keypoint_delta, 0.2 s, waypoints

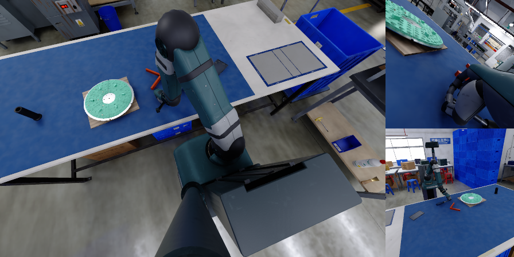R -216 716 472, -21 97 11, -56 -21 80, 0, tips 18 41 106, 20 53 107, 7 45 63. Base. Camera 716, 0 93 36, 100 0 0

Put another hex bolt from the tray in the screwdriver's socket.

R497500498502501496497499503t500506497i501494497m500500500 B500500500
